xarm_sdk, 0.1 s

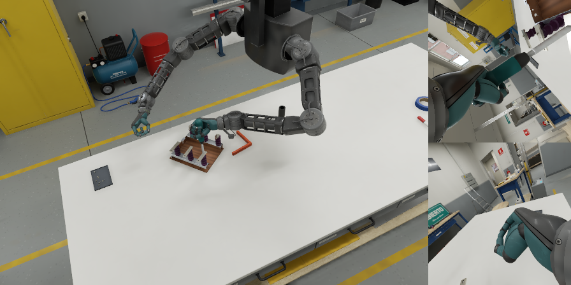R 738 -159 174, 7 89 -46, 100 -8 1, 0, tips 18 39 106, 19 51 107, 7 43 70, -10 41 62. L 609 114 295, 99 13 -5, -13 99 3, 0, tips 36 -63 103, 20 -35 71, 6 -34 71, -9 -31 65. Base. Camera 1080 1093 1340, -36 -60 -71, -81 59 -8
right.set_servo_cartesian([738.2, -159.3, 173.7, 178.6, -62.7, 86.7])
right.set_gripper_position(0)
right.move_thumb(18.1, 39.5, 105.5)
right.move_index(19.3, 51.0, 107.3)
right.move_middle(6.6, 43.3, 69.8)
right.move_ring(-9.8, 40.8, 61.7)
left.set_servo_cartesian([609.1, 113.6, 294.7, 152.8, 86.7, 160.4])
left.set_gripper_position(0)
left.move_thumb(35.8, -62.7, 103.3)
left.move_index(19.6, -35.4, 71.2)
left.move_middle(5.9, -34.2, 70.7)
left.move_ring(-9.1, -31.1, 64.6)
base.move(0.0, 0.0, 0.0)

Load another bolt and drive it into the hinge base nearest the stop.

right.set_servo_cartesian([738.4, -159.1, 173.7, 178.6, -62.7, 86.8])
right.move_thumb(18.3, 40.7, 105.1)
right.move_index(19.1, 50.4, 107.0)
right.move_middle(6.5, 43.6, 69.4)
right.move_ring(-9.8, 40.6, 61.0)
left.set_servo_cartesian([608.7, 113.0, 296.6, 154.7, 86.6, 162.3])
left.move_thumb(34.6, -65.4, 102.0)
left.move_index(21.3, -44.3, 56.2)
left.move_middle(6.2, -45.2, 55.7)
left.move_ring(-9.5, -42.1, 55.5)
